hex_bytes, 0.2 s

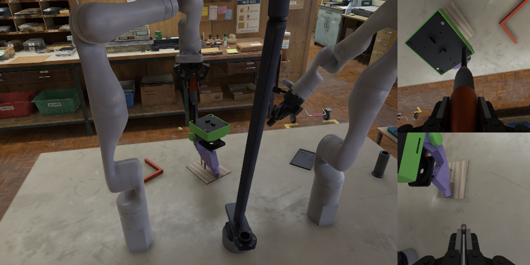R 288 560 1055, -60 80 2, 64 46 62, 2. L -34 382 1054, 2 95 32, -100 1 4, 34. Camera 813, -2 50 87, 100 3 0

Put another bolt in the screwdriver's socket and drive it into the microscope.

86F7577F686287555FFFF7FB8027FD8078037FBFFE
